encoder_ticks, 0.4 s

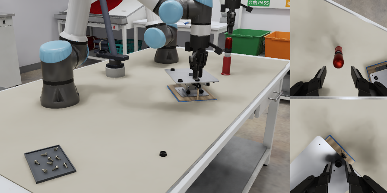R joints 24 15 110 125 90 24, 491 -84 111, 0 -1 -100, 0 -100 1, 32. L joints -7 -12 118 106 90 17, 465 335 232, -1 0 -100, 40 -91 -1, 60. Camera 962 -1166 433, -52 78 -34, 83 56 0
2318,2215,3300,3466,3071,2318,32,1965,1914,3387,3256,3075,2236,60

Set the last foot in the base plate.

2273,2174,3307,3432,3071,2273,32,1965,1914,3387,3256,3075,2236,60
